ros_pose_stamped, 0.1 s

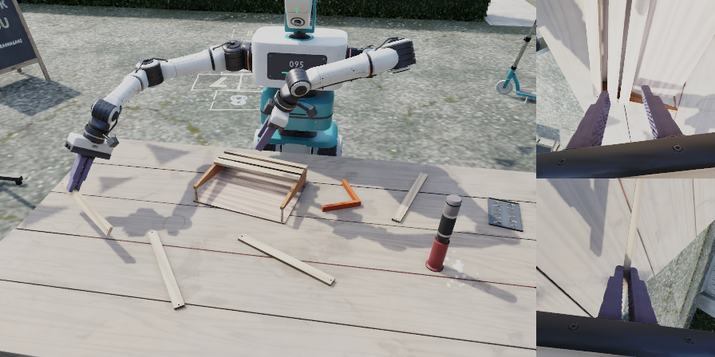R 604 -636 97, 44 -36 -82, 66 -49 57, 8. L 384 -84 190, -20 -45 -87, 97 3 -23, 48. Base. Camera 1596 128 875, -82 -13 -56, -16 99 0
right_pose: {position: {x: 0.6040, y: -0.6362, z: 0.0966}, orientation: {x: 0.855, y: 0.424, z: 0.122, w: 0.273}}
right_gripper: {position: 0.0084}
left_pose: {position: {x: 0.3836, y: -0.0844, z: 0.1903}, orientation: {x: 0.654, y: 0.713, z: -0.240, w: 0.082}}
left_gripper: {position: 0.0482}
base: {forward: 0.0000, left: 0.0000, turn_left: 0.000}

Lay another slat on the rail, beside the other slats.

right_pose: {position: {x: 0.5968, y: -0.5889, z: 0.1210}, orientation: {x: 0.813, y: 0.484, z: 0.142, w: 0.290}}
right_gripper: {position: 0.0000}
left_pose: {position: {x: 0.4017, y: -0.0508, z: 0.2174}, orientation: {x: 0.569, y: 0.751, z: -0.324, w: 0.081}}
